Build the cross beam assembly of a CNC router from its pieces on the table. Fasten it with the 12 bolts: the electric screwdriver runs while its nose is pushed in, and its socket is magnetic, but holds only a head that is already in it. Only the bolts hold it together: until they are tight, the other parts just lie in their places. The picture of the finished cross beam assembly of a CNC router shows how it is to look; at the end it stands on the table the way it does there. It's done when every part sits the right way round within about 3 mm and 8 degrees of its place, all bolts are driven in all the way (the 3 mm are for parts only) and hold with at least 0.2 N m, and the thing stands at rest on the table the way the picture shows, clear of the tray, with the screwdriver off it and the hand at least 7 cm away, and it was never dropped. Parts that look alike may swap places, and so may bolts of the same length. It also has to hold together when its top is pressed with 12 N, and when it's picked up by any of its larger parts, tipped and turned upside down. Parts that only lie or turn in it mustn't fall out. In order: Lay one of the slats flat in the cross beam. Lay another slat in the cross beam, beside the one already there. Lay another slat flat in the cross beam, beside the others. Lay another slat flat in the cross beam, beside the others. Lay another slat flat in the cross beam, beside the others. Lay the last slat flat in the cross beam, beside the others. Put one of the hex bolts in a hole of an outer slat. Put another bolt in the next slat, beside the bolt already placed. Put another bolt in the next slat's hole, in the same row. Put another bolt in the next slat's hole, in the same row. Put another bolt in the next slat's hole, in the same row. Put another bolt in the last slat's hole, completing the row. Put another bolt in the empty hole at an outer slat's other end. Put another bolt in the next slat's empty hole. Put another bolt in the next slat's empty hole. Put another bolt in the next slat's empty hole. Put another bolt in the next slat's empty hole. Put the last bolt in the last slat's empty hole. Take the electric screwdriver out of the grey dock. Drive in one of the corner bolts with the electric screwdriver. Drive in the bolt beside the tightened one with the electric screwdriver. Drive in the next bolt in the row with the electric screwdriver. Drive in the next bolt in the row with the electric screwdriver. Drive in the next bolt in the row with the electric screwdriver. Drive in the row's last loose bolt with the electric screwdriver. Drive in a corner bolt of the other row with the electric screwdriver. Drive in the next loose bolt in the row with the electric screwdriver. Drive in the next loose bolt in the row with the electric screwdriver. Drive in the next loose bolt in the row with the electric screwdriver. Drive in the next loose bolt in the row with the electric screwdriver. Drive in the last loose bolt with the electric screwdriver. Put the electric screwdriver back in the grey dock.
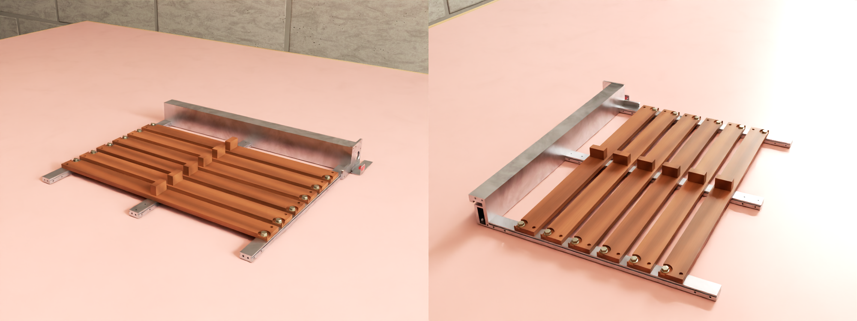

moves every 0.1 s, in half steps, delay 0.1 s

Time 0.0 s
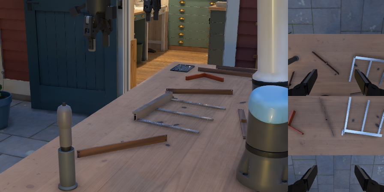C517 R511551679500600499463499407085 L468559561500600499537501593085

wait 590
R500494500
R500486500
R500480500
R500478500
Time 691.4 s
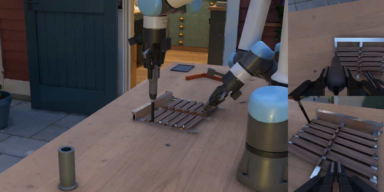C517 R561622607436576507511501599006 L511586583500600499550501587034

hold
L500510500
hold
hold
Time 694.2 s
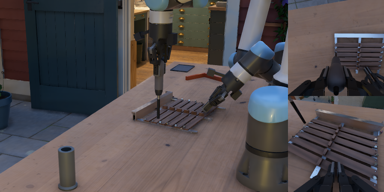C517 R561622607436576507511501599006 L515581580500600499550501587034

hold
hold
hold
hold
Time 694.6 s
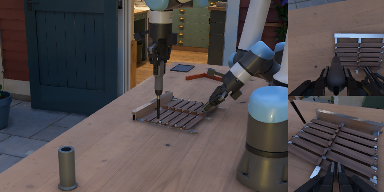C517 R561622607436576507511501599006 L515581580500600499550501587034

hold
hold
hold
hold
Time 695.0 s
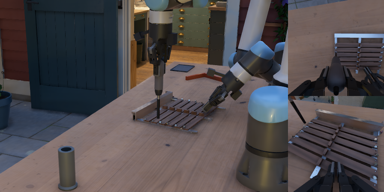C517 R561622607436576507511501599006 L515581580500600499550501587034

hold
hold
hold
hold
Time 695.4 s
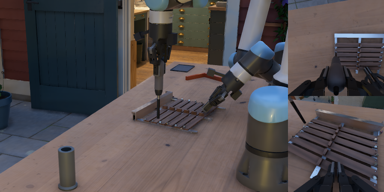C517 R561622607436576507511501599006 L515581580500600499550501587034

hold
hold
hold
hold
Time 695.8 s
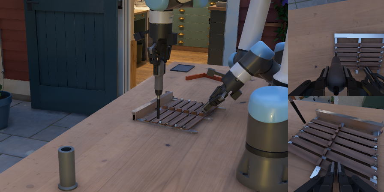C517 R561622607436576507511501599006 L515581580500600499550501587034

hold
hold
hold
hold
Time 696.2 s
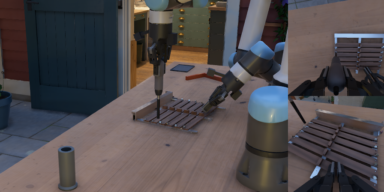C517 R561622607436576507511501599006 L515581580500600499550501587034

hold
hold
hold
hold
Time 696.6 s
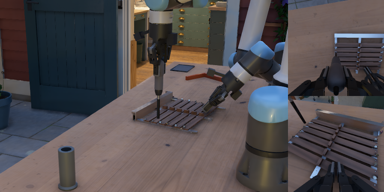C517 R561622607436576507511501599006 L515581580500600499550501587034

hold
hold
hold
hold
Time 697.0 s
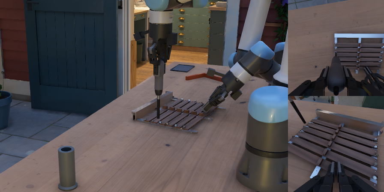C517 R561622607436576507511501599006 L515581580500600499550501587034

hold
hold
hold
hold
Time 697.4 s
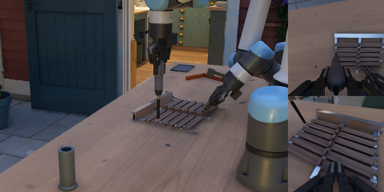C517 R561622607436576507511501599006 L515581580500600499550501587034

hold
hold
hold
hold
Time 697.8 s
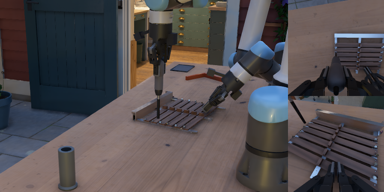C517 R561622607436576507511501599006 L515581580500600499550501587034

hold
hold
hold
hold
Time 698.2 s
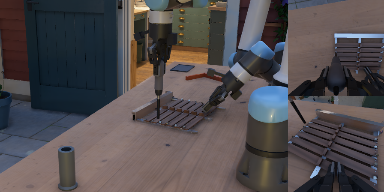C517 R561622607436576507511501599006 L515581580500600499550501587034

hold
L501498497
L505500496
L506504493
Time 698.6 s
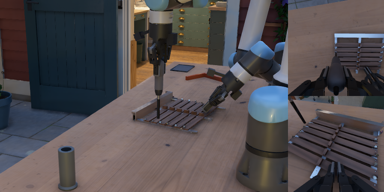C517 R561622607436576507511501599006 L516581580500600499550501587034

L507504492
L506504493
L505504496
L504506498
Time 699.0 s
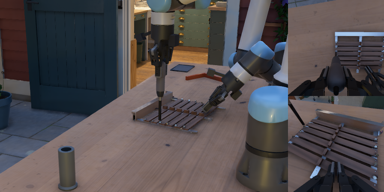C517 R561622607436576507511501599006 L517582579500600499550501587034

L502504499
L502504499
L504502500
L505500502
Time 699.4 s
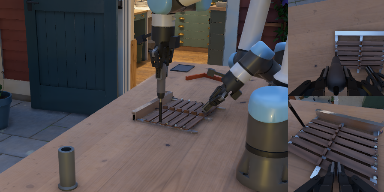C517 R561622607436576507511501599006 L517584578500600499550501587034

L503498505
L501498506
L498500505
L495500503
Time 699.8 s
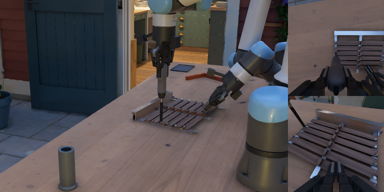C517 R561622607436576507511501599006 L518583579500600499550501587034

L494500501
L495500498
hold
L499500498
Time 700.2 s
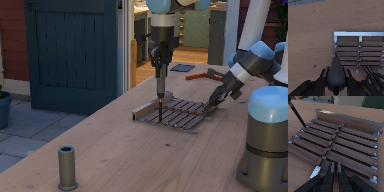C517 R561622607436576507511501599006 L517584579500600499550501587034

hold
L502500499
hold
hold
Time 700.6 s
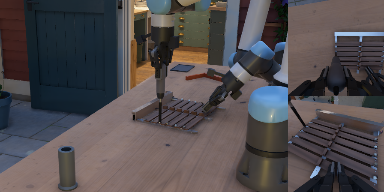C517 R561622607436576507511501599006 L517584579500600499550501587034

hold
hold
hold
hold
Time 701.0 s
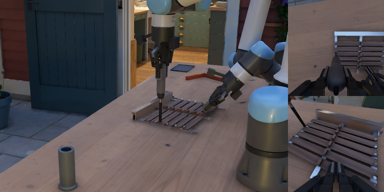C517 R561622607436576507511501599006 L517584579500600499550501587034

hold
hold
hold
hold
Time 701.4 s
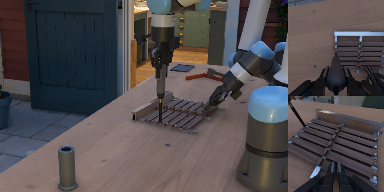C517 R561622607436576507511501599006 L517584579500600499550501587034

hold
hold
L500502500
L500508500
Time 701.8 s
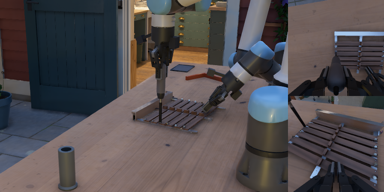C517 R561622607436576507511501599006 L517584579500600499550501587034

L500512500
L500512500
L500508500
hold
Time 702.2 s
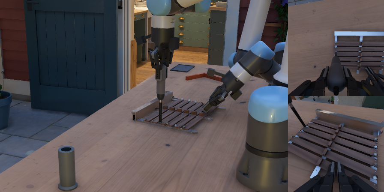C517 R561622607436576507511501599006 L517585579500600499550501587034

hold
hold
L500508500
hold
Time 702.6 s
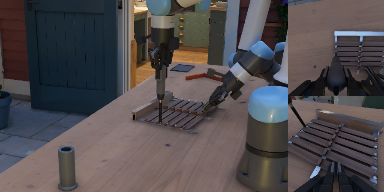C517 R561622607436576507511501599006 L517585579500600499550501587034

hold
hold
hold
hold
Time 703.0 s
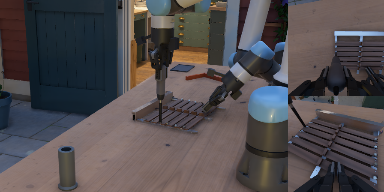C517 R561622607436576507511501599006 L517585579500600499550501587034

hold
hold
L502508499
hold
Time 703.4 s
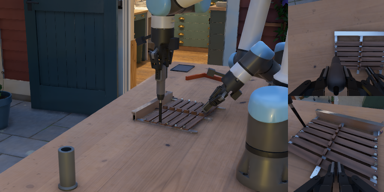C517 R561622607436576507511501599006 L517585579500600499550501587034

hold
hold
L500508500
hold
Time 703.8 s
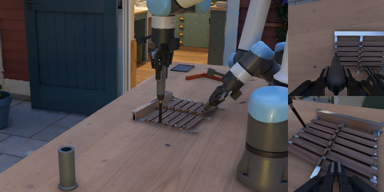C517 R561622607436576507511501599006 L517585579500600499550501587034

hold
L500508500
hold
hold
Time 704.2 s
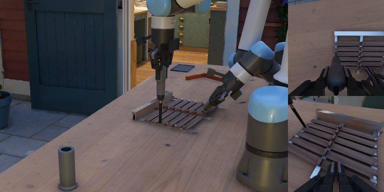C517 R561622607436576507511501599006 L517585579500600499550501587034

hold
L502508499
hold
L500508500
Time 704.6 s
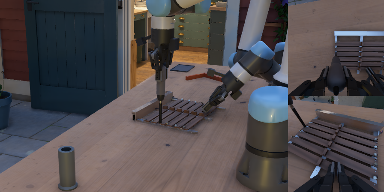C517 R561622607436576507511501599006 L517585579500600499550501587034

hold
L500508500
hold
hold
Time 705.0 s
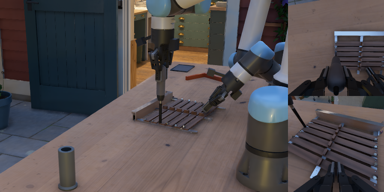C517 R561622607436576507511501599006 L517586579500600499550501587034

L502508499
hold
L500508500
hold
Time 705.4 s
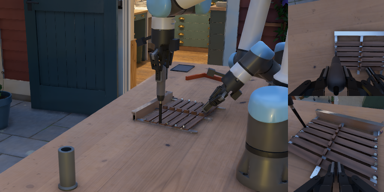C517 R561622607436576507511501599006 L517586579500600499550501587034

L500508500
hold
hold
hold
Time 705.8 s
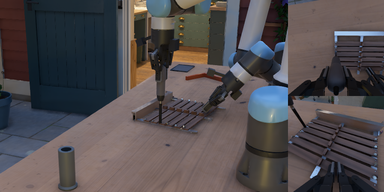C517 R561622607436576507511501599006 L517586579500600499550501587034

hold
hold
hold
hold
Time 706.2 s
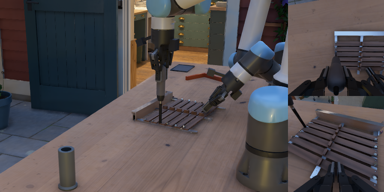C517 R561622607436576507511501599006 L517586579500600499550501587034

hold
hold
hold
L502502499
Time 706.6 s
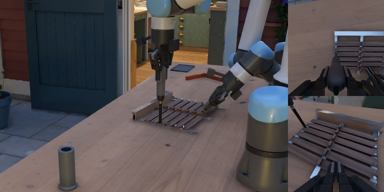C517 R561622607436576507511501599006 L517586579500600499550501587034

L502492499
L502482499
L505480497
L514482493
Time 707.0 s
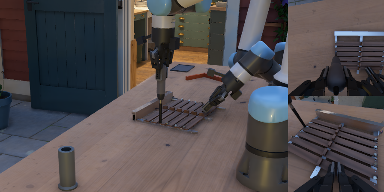C517 R561622607436576507511501599006 L517583579500600499550501587034

L519490489
L517494490
L512496492
L509496496
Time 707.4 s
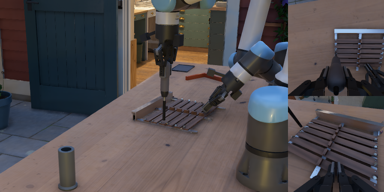C517 R561622607436576507511501599006 L521582577500600500550501587034

L505498497
hold
hold
L498500501
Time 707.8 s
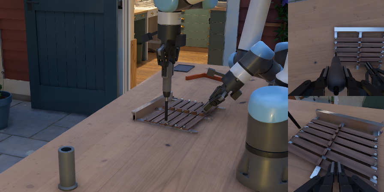C517 R561622607436576507511501599006 L522582577500600499550501587034

hold
hold
hold
hold
